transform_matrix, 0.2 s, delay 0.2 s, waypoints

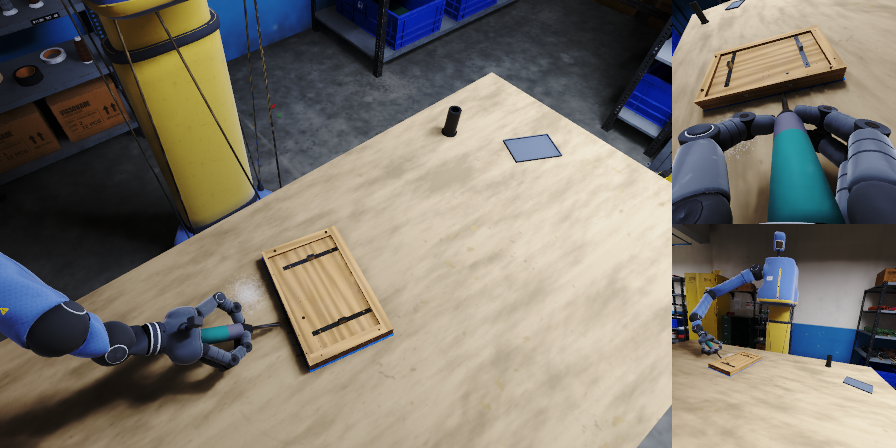R 689 -260 52, 18 81 -55, 90 -37 -24, 17, tips 0 -20 157, 15 20 159, -15 19 158. Base. Camera 1115 -348 954, -47 37 -80, 61 79 1
matrix: 0.394 0.900 0.184 0.689 0.454 -0.365 0.813 -0.260 0.799 -0.237 -0.553 0.052; gripper: 0.017; thumb: 0.000 -0.020 0.157; index: 0.015 0.020 0.159; middle: -0.015 0.019 0.158
base: 0.000 0.000 0.000

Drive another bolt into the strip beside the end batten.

matrix: 0.404 0.895 0.187 0.689 0.454 -0.374 0.808 -0.257 0.794 -0.241 -0.558 0.055; gripper: 0.002; thumb: 0.000 -0.007 0.149; index: 0.015 0.009 0.155; middle: -0.015 0.007 0.152
